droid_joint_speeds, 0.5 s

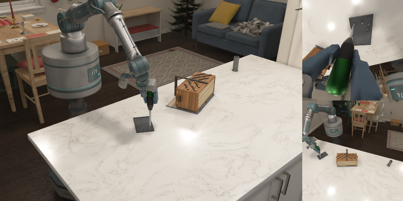R joints 30 61 75 24 61 -140, 599 -234 923, -3 42 -91, -100 -8 -1, 36. Torso joints 305. Base. Camera 1124 -1556 1674, -31 83 -47, 94 35 -1

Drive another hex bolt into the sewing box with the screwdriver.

[-0.48, -0.33, 0.81, -0.98, -1.06, 0.81, 1.00, 0.000, 0.000, 0.000, 0.000]
